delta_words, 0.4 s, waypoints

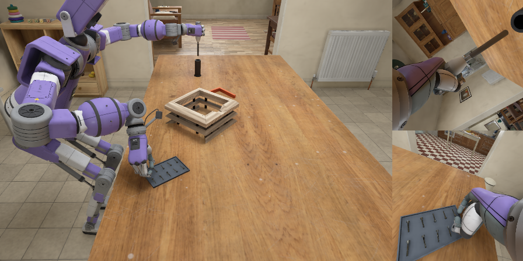R -151 611 653, 27 96 3, -9 6 -99, 3, tips 18 34 106, 19 60 108, 6 43 75, -10 40 66. L 42 364 1661, 46 4 89, -89 -4 46, 0, tips 36 -65 102, 20 -37 69, 6 -36 69, -9 -32 64. Base. Camera 638, 0 56 83, 100 -1 0

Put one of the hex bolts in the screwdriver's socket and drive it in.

R right 14 down 7 near 2 tipright 1 open 1t500500500i500500500m500500500r500500500 L right 0 tipaway 0t498493494i502492489m500491488r498490485 B500500500
